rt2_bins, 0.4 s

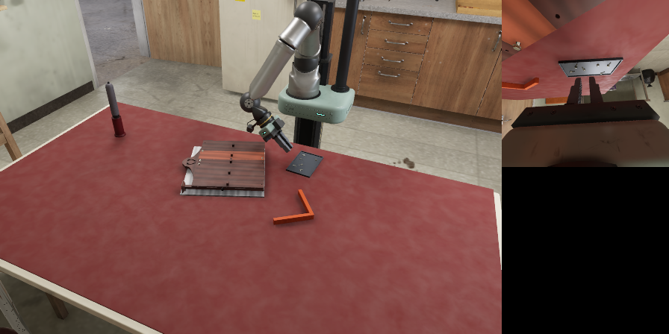R 502 83 825, 3 72 -69, -100 4 0, 14. Base. Camera 1688 443 1616, -75 -32 -58, -40 92 0

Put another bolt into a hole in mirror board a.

0 107 155 104 160 127 122 222 128 128 128
